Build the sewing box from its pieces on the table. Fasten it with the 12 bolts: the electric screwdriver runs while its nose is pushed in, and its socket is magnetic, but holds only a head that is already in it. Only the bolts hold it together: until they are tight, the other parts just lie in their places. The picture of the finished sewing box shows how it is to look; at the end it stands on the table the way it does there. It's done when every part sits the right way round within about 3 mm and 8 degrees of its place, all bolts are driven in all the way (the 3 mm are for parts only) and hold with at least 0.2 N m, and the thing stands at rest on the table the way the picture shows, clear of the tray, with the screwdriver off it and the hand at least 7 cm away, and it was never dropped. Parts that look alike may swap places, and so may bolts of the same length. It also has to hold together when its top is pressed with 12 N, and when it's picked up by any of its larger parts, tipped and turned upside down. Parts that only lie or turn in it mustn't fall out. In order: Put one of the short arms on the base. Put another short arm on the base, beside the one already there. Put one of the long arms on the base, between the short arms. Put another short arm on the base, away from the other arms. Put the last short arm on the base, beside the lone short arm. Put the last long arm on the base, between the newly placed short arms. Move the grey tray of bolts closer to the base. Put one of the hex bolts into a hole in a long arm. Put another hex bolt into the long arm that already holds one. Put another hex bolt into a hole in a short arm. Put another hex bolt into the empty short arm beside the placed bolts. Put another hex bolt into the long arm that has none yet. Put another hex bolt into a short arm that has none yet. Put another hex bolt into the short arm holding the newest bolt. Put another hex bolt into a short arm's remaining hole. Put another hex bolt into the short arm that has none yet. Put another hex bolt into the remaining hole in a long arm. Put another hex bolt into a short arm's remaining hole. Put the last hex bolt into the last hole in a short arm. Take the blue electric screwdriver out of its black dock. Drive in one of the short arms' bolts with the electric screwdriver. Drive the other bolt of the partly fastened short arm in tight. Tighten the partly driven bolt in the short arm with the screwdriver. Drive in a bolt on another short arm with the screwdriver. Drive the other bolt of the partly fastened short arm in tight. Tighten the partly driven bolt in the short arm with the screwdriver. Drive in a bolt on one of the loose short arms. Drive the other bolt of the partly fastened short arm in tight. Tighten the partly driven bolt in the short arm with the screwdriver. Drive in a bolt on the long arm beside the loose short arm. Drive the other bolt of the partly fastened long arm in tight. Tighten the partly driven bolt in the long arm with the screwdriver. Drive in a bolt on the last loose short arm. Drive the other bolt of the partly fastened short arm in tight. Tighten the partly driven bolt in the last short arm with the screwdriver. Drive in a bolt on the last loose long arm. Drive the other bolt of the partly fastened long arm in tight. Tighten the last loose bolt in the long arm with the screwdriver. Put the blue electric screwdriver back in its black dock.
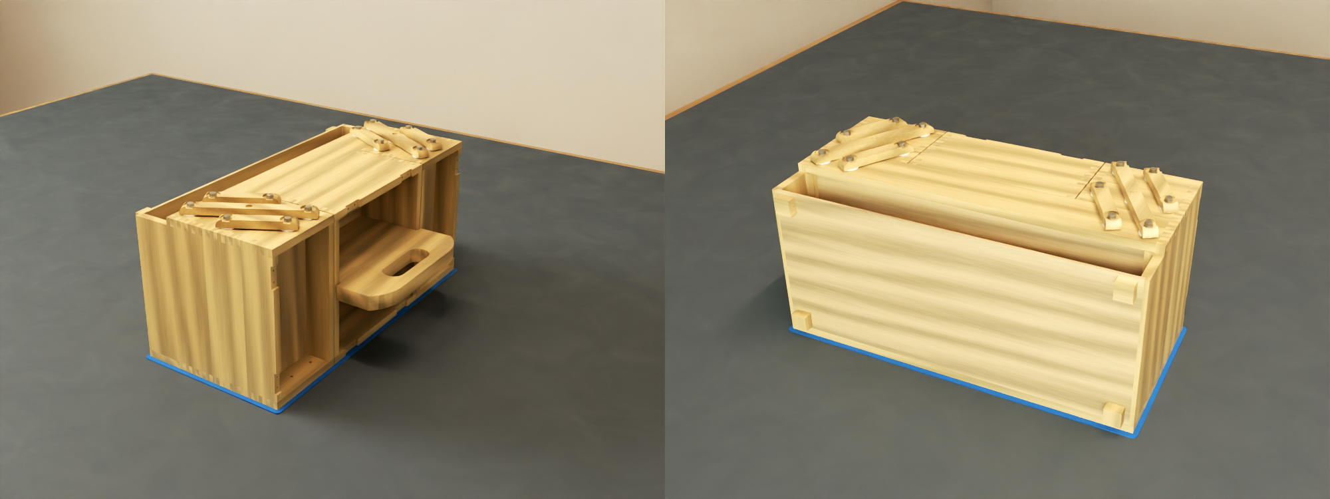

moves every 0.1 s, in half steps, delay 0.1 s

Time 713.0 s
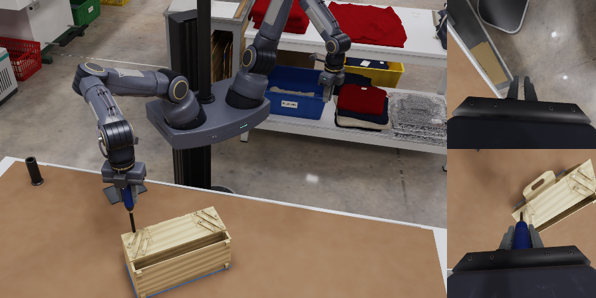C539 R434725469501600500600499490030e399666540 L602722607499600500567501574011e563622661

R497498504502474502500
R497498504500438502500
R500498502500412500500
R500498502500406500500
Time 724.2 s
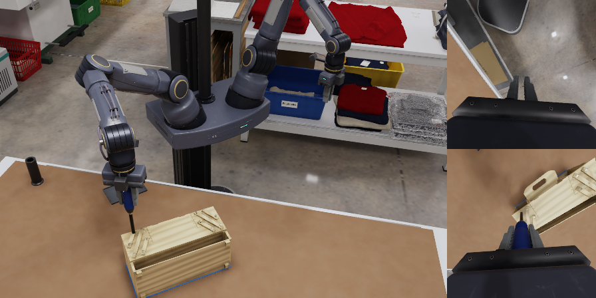C539 R434727469500600500600500491030e403660541 L602722607499600500567501574011e563622661

R500508502
hold
hold
hold
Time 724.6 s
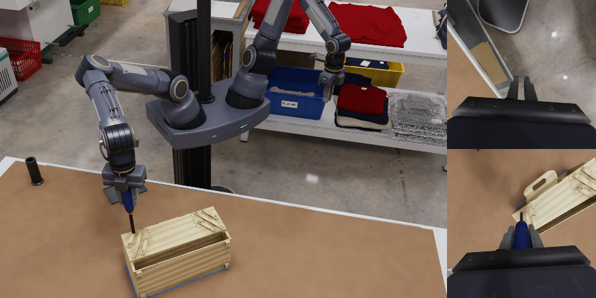C539 R434727469500600500600500490030e403660541 L602722607499600500567501574011e563622661

R500508502
R500510502
hold
hold
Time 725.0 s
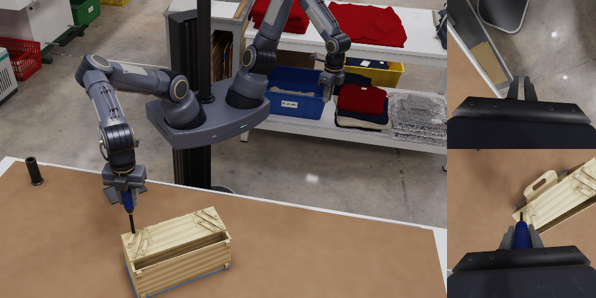C539 R434727469500600500600500490030e403660540 L602722607499600500567501574011e563622661

hold
hold
hold
R500508502
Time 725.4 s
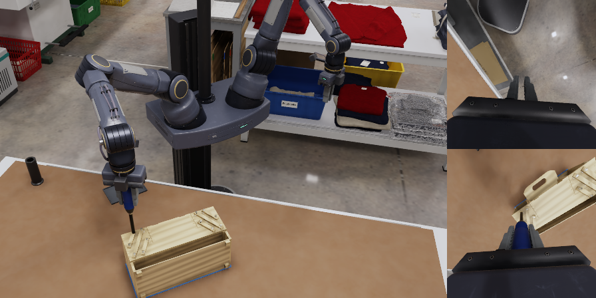C539 R434727469500600500600500490030e403660540 L602722607499600500567501574011e563622661

R500506502
R500504502
R499498504
R499492504
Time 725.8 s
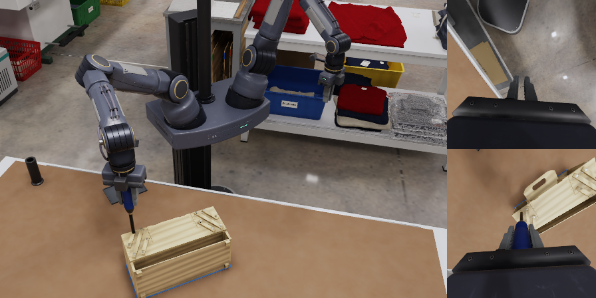C539 R434726469500600500600500490030e403659541 L602722607499600500567501574011e563622661

R499486504
R500478502
R501470496
R499472484
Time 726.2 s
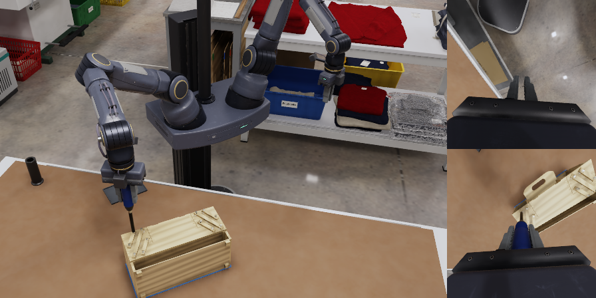C539 R434724469500600500600500490030e403659541 L602722607499600500567501574011e563622661

R497484463e518524469
R494494452
R496500455
R498502467
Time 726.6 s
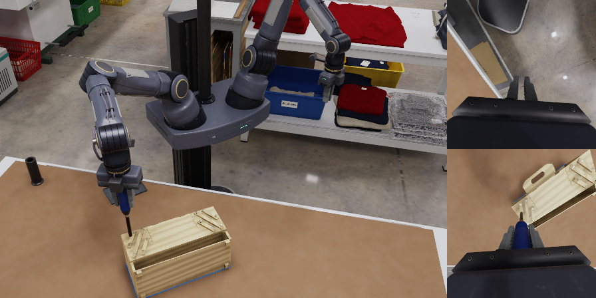C539 R433721460501600501600499490030e408664534 L602722607499600500567501574011e563622661

R499508486
R498510498
R497506504
hold
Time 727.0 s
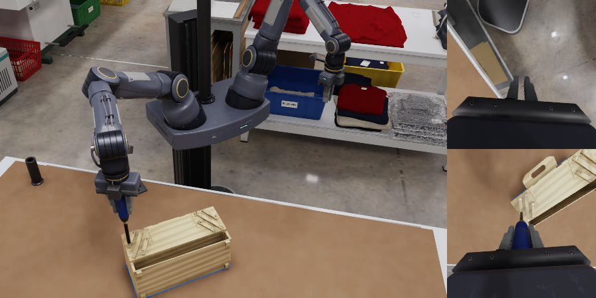C539 R432724457500600501600500490030e409665532 L602722607499600500567501574011e563622661

R502498502
hold
hold
hold
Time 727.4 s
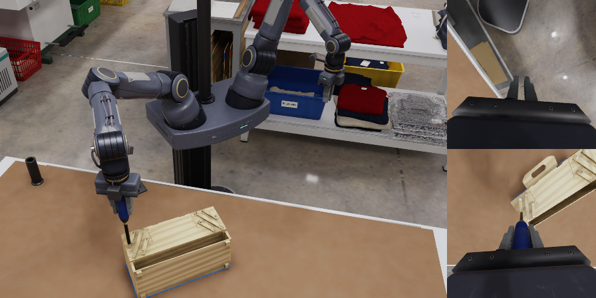C539 R432724457500600500600500490030e409665532 L602722607499600500567501574011e563622661

hold
R499500504
R499506504
R501510504
R501510504
R502510502
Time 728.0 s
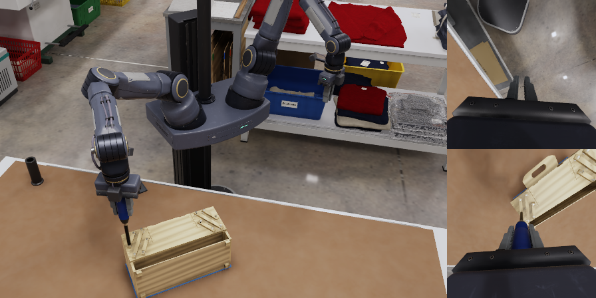C539 R432725458500600500600500490030e409666532 L602722607499600500567501574011e563622661

R502512502
R502510502
hold
R500508502
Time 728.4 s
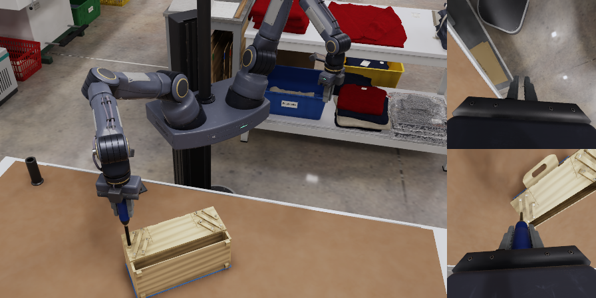C539 R433726458500600500600500490030e409666532 L602722607499600500567501574011e563622661

hold
hold
hold
R499508504
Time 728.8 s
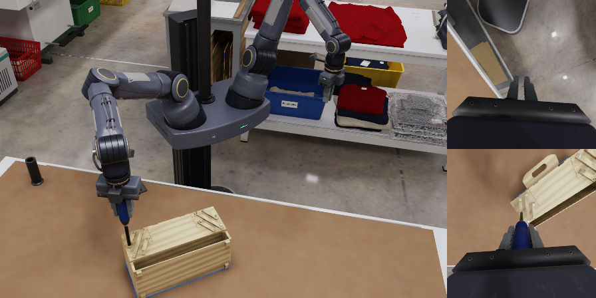C539 R433727457500600500600500490030e409666532 L602722607499600500567501574011e563622661

hold
hold
hold
R500508502
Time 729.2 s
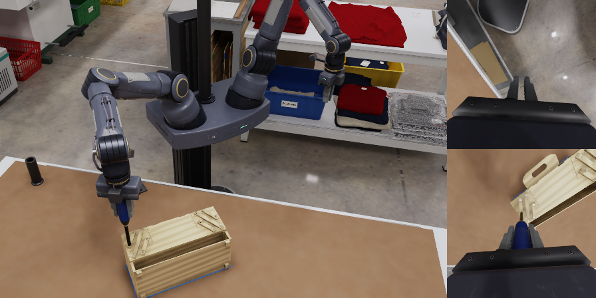C539 R432727458500600500600500490030e408666532 L602722607499600500567501574011e563622661

hold
hold
R500508502500500500500
hold
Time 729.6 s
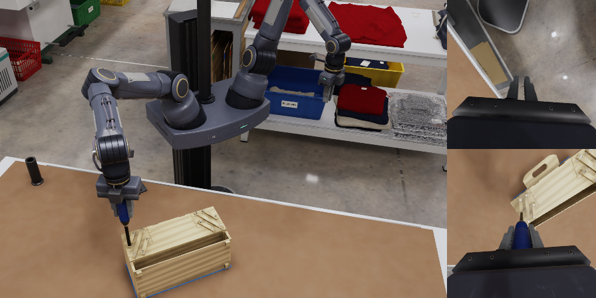C539 R432727458500600500600500491030e409666532 L602722607499600500567501574011e563622661

hold
hold
R500510502
hold
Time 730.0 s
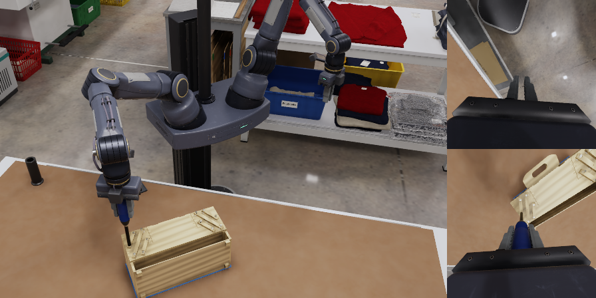C539 R433727458500600500600500491030e409666532 L602722607499600500567501574011e563622661

hold
hold
hold
hold
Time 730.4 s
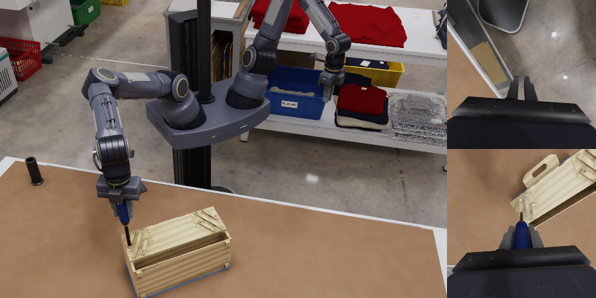C539 R433727458500600500600500491030e409666532 L602722607499600500567501574011e563622661

hold
hold
hold
hold
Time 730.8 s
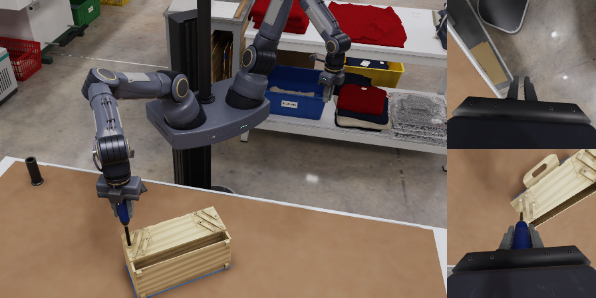C539 R433727458500600500600500491030e409666532 L602722607499600500567501574011e563622661

hold
hold
hold
hold
hold
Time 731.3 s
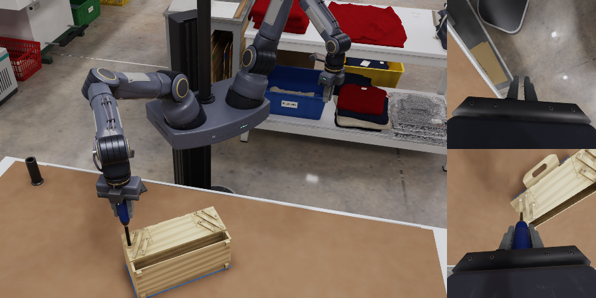C539 R433727458500600500600500490030e409666532 L602722607499600500567501574011e563622661

hold
hold
hold
hold
